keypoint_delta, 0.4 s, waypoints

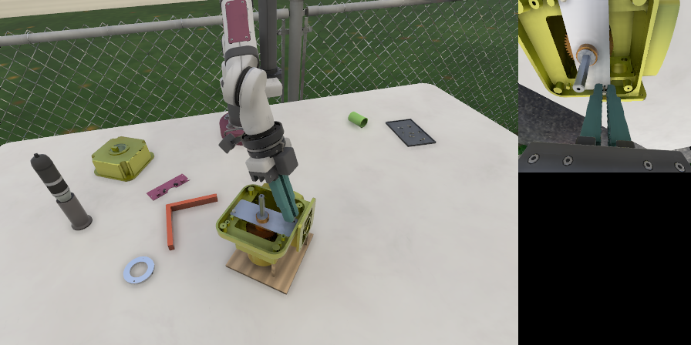R 43 412 360, 29 94 -18, 58 -2 82, 6. Camera 561, -2 65 76, 100 4 0

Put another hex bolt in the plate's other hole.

R499501502504500505497500495
